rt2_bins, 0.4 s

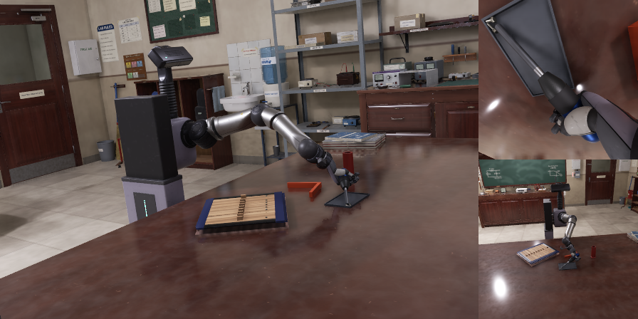R 108 -823 56, 43 -90 -12, 21 23 -95, 0, tips 12 50 97, 17 40 99, 4 30 99, -9 39 95. Base. Camera -1496 -1586 526, 76 61 -20, 60 -79 -11

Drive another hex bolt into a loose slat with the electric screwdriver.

0 131 129 128 128 128 128 255 128 128 128 128 128 128 128 128 128 128 128 128 128 128 128
